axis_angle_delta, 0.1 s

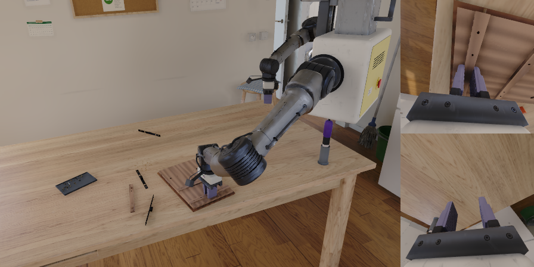R 419 -201 210, 0 0 -100, 50 -87 0, 46. L 330 414 28, 0 0 -100, 94 -33 1, 15. Base. Camera -298 1193 763, 59 -69 -43, -77 -63 -4

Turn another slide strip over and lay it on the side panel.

right position: 0.0 0.0 0.0
left position: -0.1 -0.1 0.0; gripper: 2.9
base: 0.0 0.0 0.0
